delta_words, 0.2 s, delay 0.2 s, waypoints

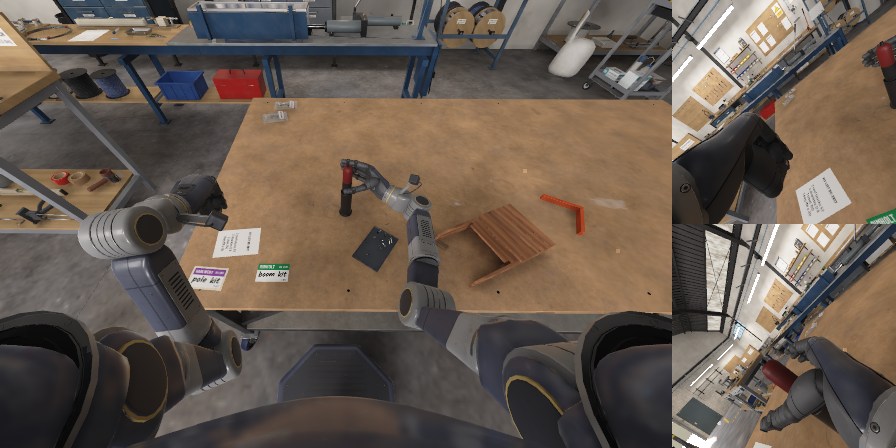R 31 487 521, -100 -5 -6, -5 -10 99, 96, tips 15 -12 123, 21 105 124, 4 106 125, -12 107 121, -28 104 103. L -271 413 342, 0 94 34, 0 34 -94, 0, tips 21 -44 81, 18 -47 124, 6 -43 74, -10 -40 66, -22 -39 59. Base. Head 0 55. Camera 667, 0 82 57, 100 0 0

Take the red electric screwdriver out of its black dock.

R left 34 down 4 near 2 tipright 1t500500500i500500501m500499500r500500500l500501500 L right 0t500500500i500499500m500500500r500500499l500499499 B500500500 E498501
